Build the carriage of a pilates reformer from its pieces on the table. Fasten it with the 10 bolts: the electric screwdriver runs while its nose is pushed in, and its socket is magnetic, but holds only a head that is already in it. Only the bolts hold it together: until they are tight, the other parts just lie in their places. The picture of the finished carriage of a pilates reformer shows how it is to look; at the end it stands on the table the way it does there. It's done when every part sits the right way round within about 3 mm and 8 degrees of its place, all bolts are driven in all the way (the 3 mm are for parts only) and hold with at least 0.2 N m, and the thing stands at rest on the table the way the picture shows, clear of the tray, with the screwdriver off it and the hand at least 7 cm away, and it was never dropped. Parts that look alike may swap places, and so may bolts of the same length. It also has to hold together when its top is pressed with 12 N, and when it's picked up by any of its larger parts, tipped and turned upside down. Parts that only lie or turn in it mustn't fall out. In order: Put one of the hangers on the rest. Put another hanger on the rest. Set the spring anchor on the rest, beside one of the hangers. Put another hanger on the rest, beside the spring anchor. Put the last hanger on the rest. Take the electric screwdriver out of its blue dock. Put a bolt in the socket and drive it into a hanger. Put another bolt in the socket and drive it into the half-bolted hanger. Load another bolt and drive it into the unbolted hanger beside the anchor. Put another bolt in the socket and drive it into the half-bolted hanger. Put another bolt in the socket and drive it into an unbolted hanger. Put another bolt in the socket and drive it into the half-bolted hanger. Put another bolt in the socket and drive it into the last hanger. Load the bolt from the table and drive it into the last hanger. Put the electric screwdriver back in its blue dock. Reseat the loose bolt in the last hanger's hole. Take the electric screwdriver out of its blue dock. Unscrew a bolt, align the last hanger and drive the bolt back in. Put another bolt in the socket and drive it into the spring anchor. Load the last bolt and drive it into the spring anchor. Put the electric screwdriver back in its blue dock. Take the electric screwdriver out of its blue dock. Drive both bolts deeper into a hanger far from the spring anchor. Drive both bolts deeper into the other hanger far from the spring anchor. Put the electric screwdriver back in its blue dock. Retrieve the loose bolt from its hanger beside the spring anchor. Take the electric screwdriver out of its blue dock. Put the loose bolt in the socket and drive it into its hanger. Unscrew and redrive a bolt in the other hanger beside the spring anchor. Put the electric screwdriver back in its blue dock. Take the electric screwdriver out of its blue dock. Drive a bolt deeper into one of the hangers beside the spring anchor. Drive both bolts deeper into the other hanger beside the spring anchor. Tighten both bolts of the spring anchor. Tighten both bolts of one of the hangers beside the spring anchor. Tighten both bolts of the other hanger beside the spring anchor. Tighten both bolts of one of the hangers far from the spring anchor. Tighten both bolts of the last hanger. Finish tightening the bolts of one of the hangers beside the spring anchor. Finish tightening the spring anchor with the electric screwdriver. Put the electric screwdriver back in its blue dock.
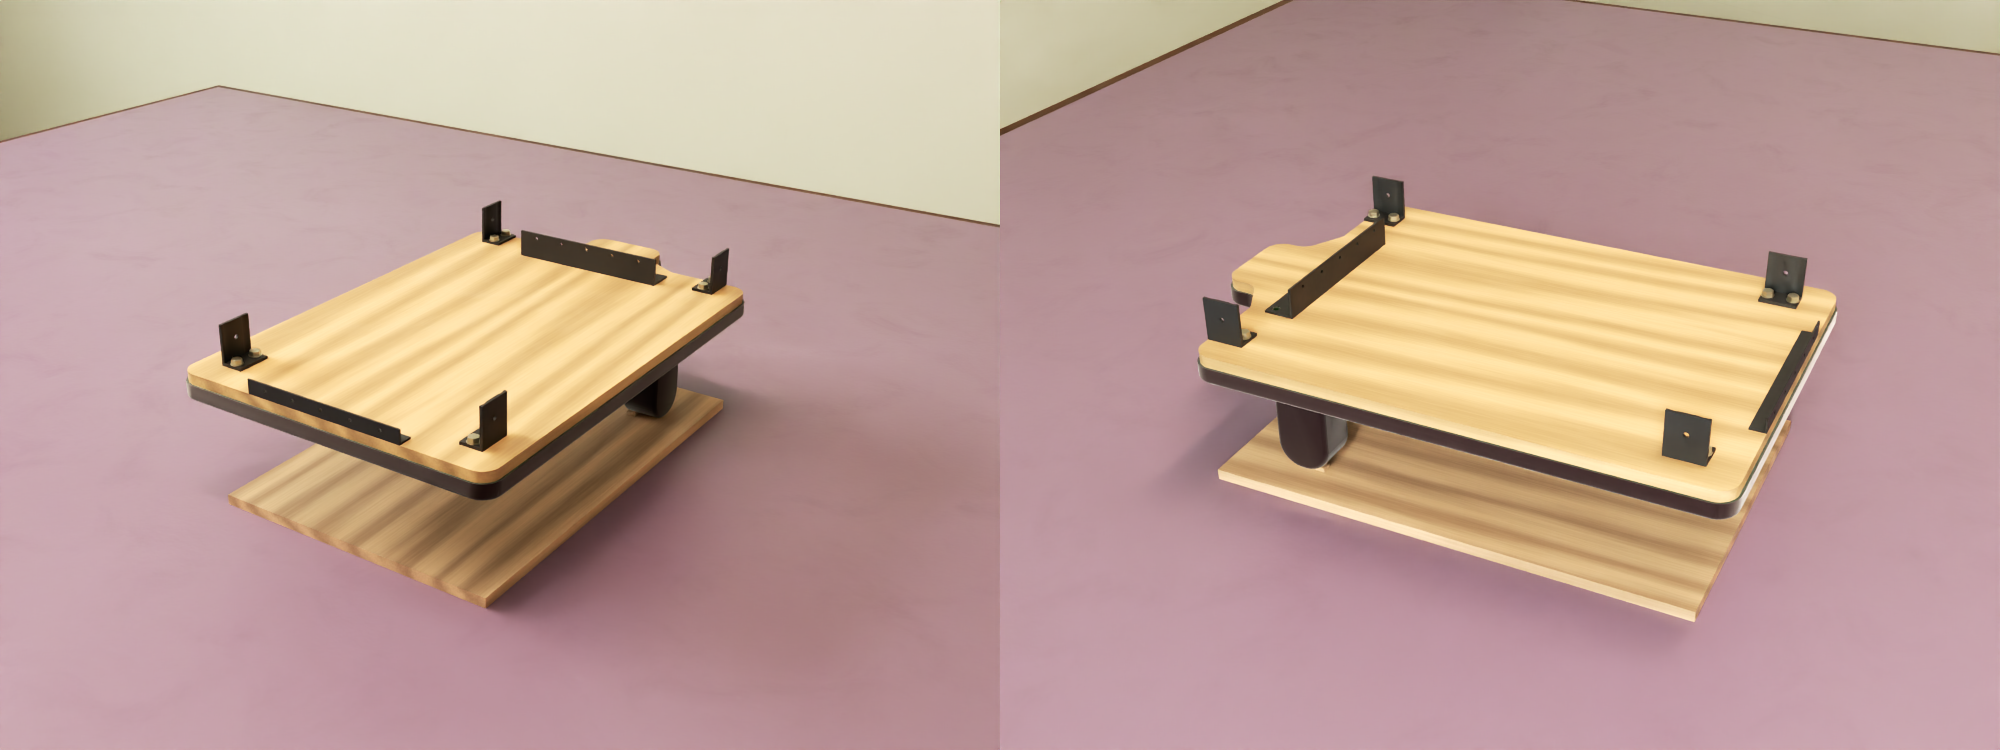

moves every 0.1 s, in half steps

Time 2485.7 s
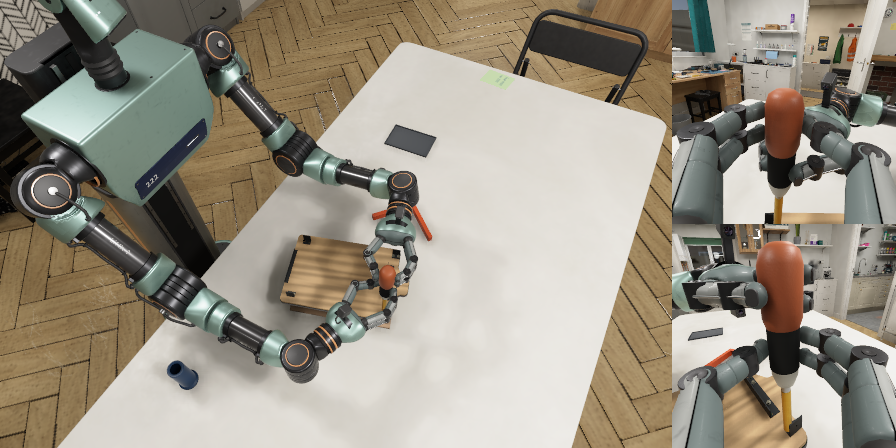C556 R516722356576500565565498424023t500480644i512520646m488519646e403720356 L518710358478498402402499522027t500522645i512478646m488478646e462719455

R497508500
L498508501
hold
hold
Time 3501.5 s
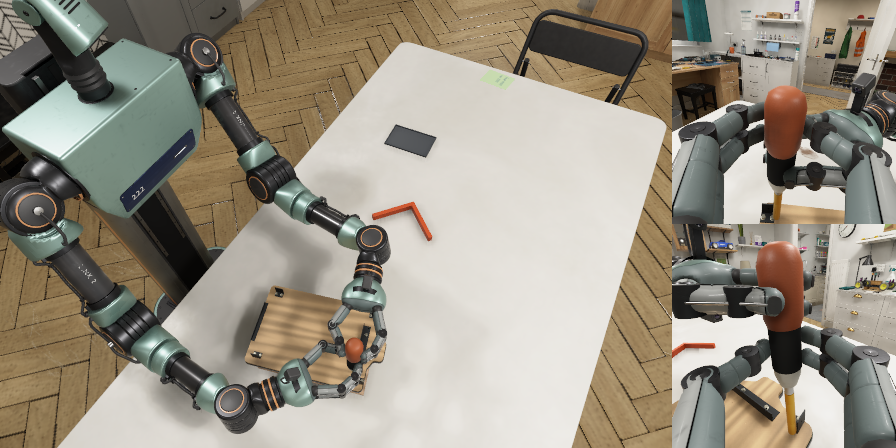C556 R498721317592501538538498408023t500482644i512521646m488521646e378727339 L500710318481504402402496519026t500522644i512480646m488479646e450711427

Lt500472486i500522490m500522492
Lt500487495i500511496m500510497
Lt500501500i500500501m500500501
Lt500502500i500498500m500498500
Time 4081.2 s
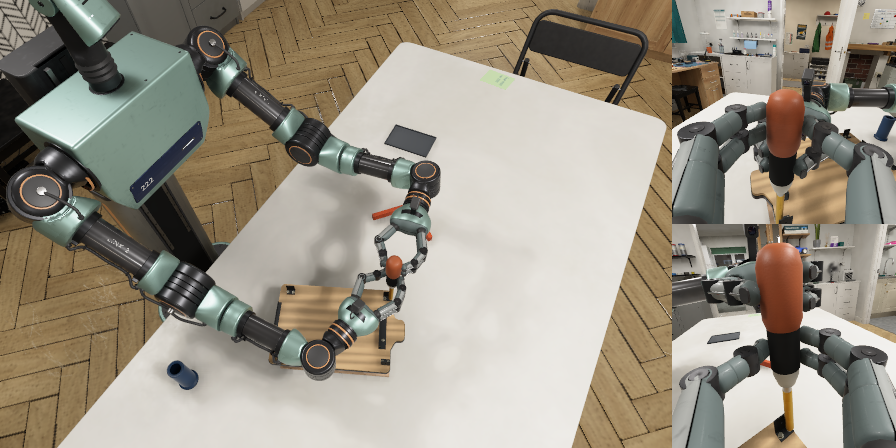C556 R520722362567497574574502433023t500480645i512520646m488520646e411710352 L522709364464504407407500536027t500523645i512479646m488479646e472708454

R497512500 L498510501
hold
R498504501 L497504500
R500498500 L500498500
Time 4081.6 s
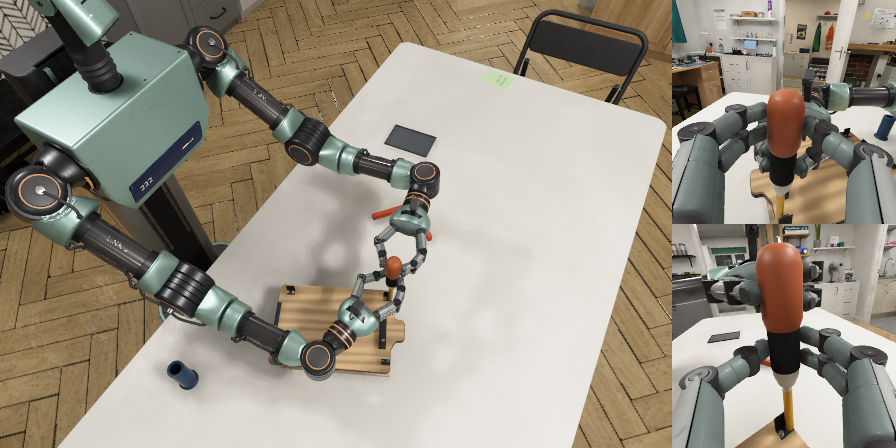C556 R520722362566497575575502434022t500481644i512520646m488520646e411710352 L522710364464504407407500536027t500524645i512479645m488479646e472708454

R499494498t500530485i500473487 L498494501t500467484i500525490m500526490
R497494500 L496494501
L497494502i500526489m500526489
L497494502
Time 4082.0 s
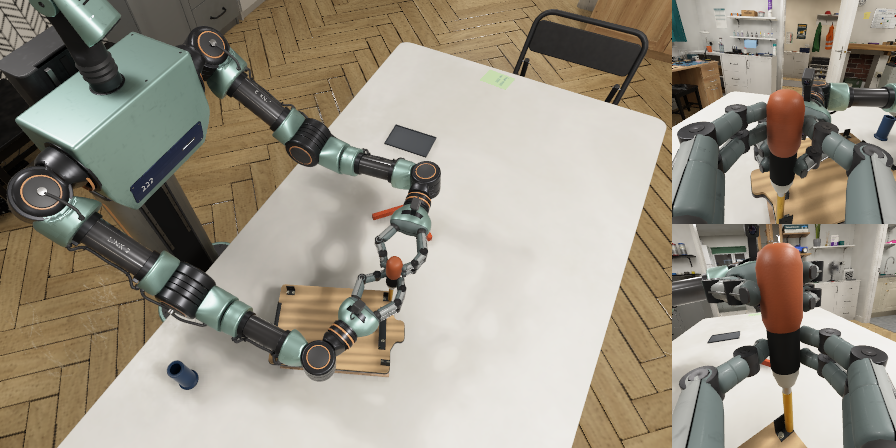C556 R520722362567497575575502433023t500480645i512520646m488520646e411710352 L523709364464505407407500536028t500523645i512479646m488479646e472708454

hold
hold
hold
hold
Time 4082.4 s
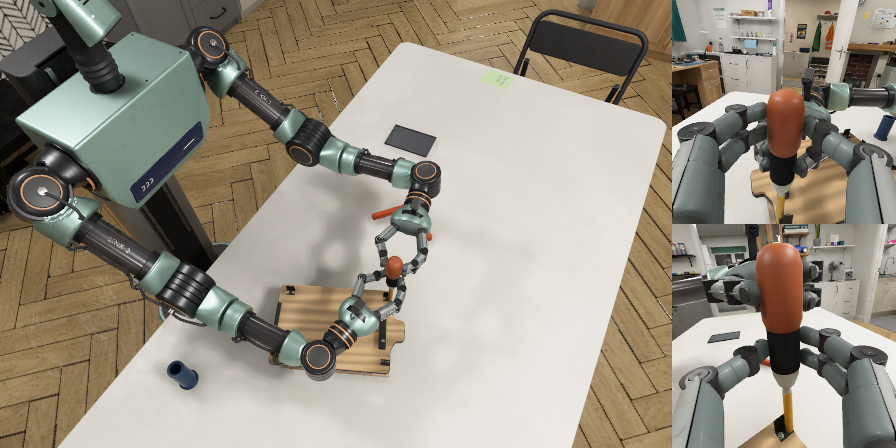C556 R520722362567497575575502433023t500480645i512520646m488520646e411710352 L523709364464505407407500536028t500523645i512479646m488479646e472708454

hold
hold
Rt500528487i500476489m500476490
R498498501500494500500t500513495i500489496m500489496 L496496501500496500500
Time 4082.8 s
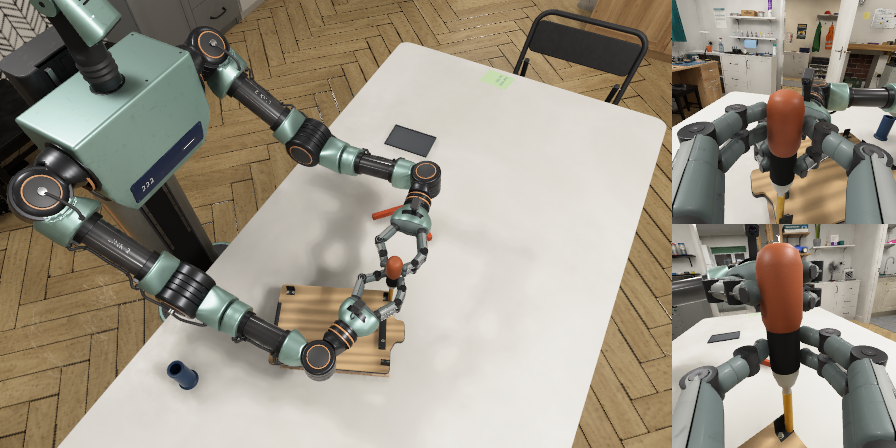C556 R520722362567497575575502433023t500480645i512520646m488520646e411710352 L523709364464505407407500536027t500523645i512479646m488479646e472708454

R498496501500488500500t500499500i500501500m500501500 L496494501500490500500
R498494501500490500500t500498500i500502500m500502500 L496494501499490498500
Rt500498500i500503500m500503500 L496492501499494498500
Rt500497500i500503500m500504500
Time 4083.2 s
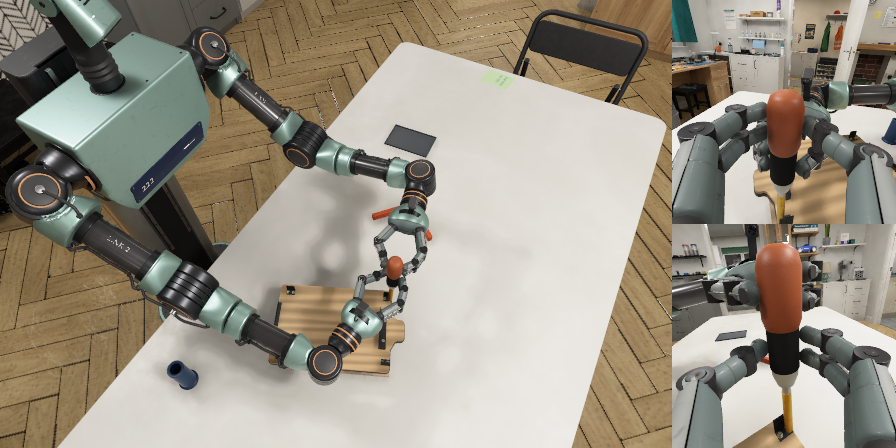C556 R521722362562497578578502438028t500477645i512522646m488522646e414705350 L523709364469505405405500531027t500523645i512479646m488479646e469712456

R496494501t500493500i500507500m500507500
R496492501t500492500i500507500 L497492500
Rt500494500m500505500
R494494502t500498500 L498490501
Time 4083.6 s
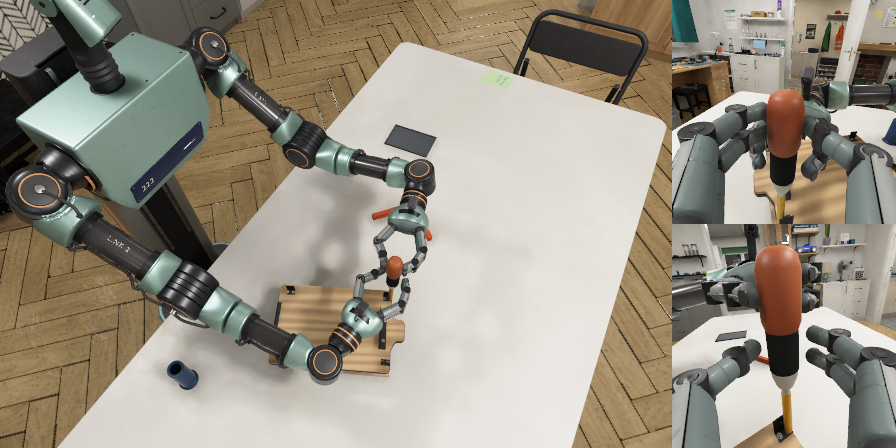C556 R521721361562497578578502438042t500469645i512529646m488528646e414705350 L523709364470505405405500530027t500524645i512479646m488479646e469712456

R495492504 L497490502
R495492504 L497490502
R495492504 L496490501
R494494502500502500500 L497492500500502500500
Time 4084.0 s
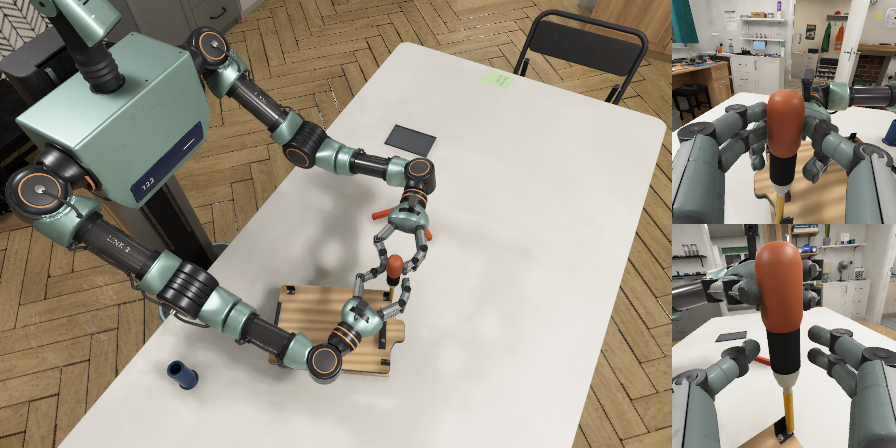C556 R521720362562497578578502438044t500469645i512530646m488530646e414705350 L523707364470505405405500530027t500524645i512479646m488479646e469712456

R496492501500504500500 L497492500500506500500
R496490501500508500500 L498492501500508500500
R494490502500508500500 L498490501500508500500
R494492502499506498500 L497492502500506500500
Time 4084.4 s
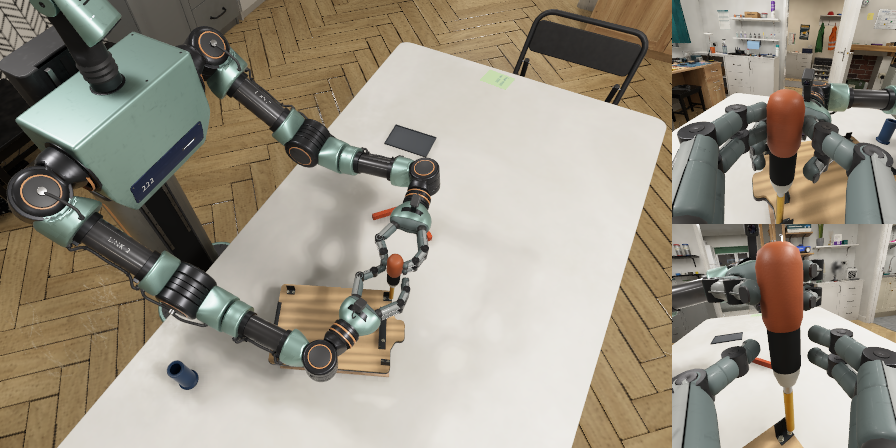C556 R520719362566497575576503434044t500469645i512530646m488530646e411710352 L523706364465505406406500535027t500524645i512479646m488479646e472709454

hold
hold
R497498502
hold
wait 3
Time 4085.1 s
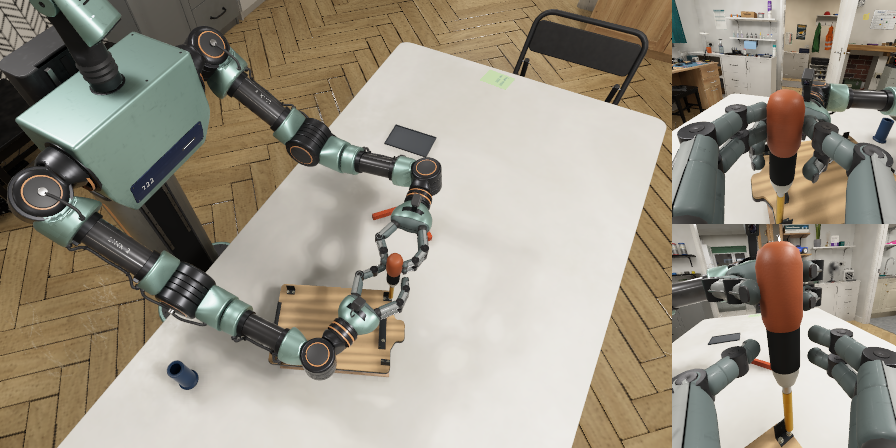C556 R521719362566497575575502434044t500469645i512530646m488530646e410711353 L523706364464505407407500536028t500523645i512479646m488479646e472708454

hold
hold
hold
hold
hold
hold
hold
hold
hold
hold
hold
Li500525490
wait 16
Lt500467483
hold
hold
Lt500468484i500526489
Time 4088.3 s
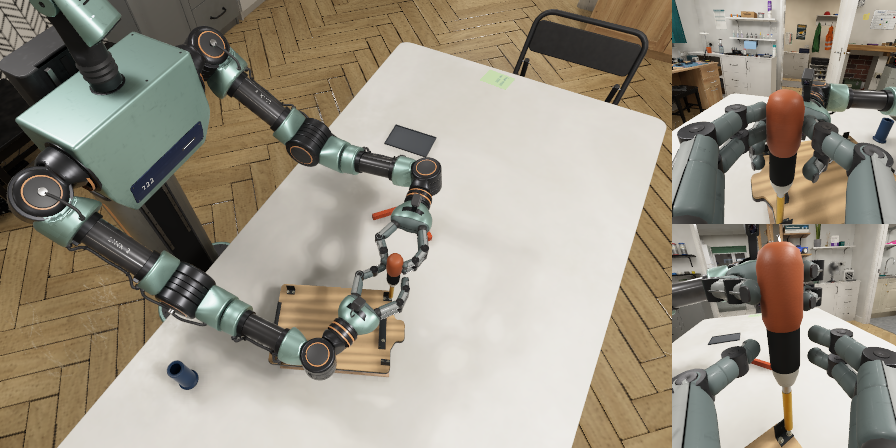C556 R521719362566497575575502434044t500469645i512530646m488530646e410711353 L523706364464505407407500536027t500523645i512479646m488479646e472708454

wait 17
R496496501
R488496501 L491496502
R481496501500498500500t500504500i500496500m500496500 L484498502
R478498501 L478500501m500526490
